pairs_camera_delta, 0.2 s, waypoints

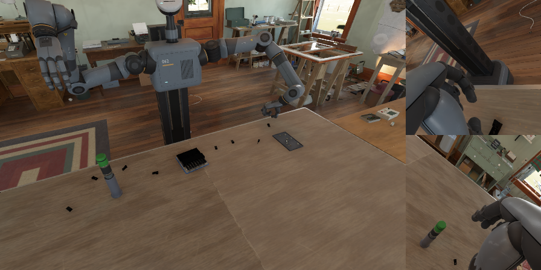R -478 -196 694, 1 80 60, 38 56 -74, 96, tips 17 -13 122, 29 106 123, 6 107 125, -18 107 121. L 410 -112 1231, 1 80 60, 90 26 -36, 11, tips 17 -27 108, 26 -65 109, 6 -44 75, -13 -40 67. Base. Camera 722, -2 -80 -60

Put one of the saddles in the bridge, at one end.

R: position x=+0 y=+0 z=+0 rotation rx=-0.3 ry=-0.3 rz=-0.4 thumb thumb_x=+0 thumb_y=+0 thumb_z=+0 index index_x=+0 index_y=+0 index_z=+0 middle middle_x=+0 middle_y=+0 middle_z=+0 ring ring_x=+0 ring_y=+0 ring_z=+0 | L: position x=-1 y=+3 z=+2 rotation rx=+0.1 ry=+7.3 rz=+5.6 grip=+1 thumb thumb_x=+1 thumb_y=+0 thumb_z=+0 index index_x=+0 index_y=+0 index_z=+0 middle middle_x=+0 middle_y=+0 middle_z=+0 ring ring_x=+0 ring_y=+0 ring_z=-1 | base forward=+0 left=+0 turn_left=+0.0
